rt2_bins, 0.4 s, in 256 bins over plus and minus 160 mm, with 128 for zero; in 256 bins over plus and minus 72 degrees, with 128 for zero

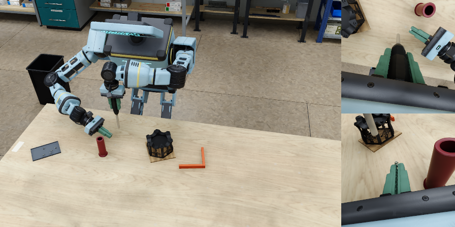R 496 -74 833, 22 90 -37, 98 -21 6, 2. L 480 -19 1025, -1 0 -100, 0 -100 0, 28. Base. Camera 1744 590 2098, -75 -19 -64, -23 97 -3

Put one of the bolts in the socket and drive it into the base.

0 117 157 132 142 131 124 255 128 128 128 128 128 128 255 128 128 128
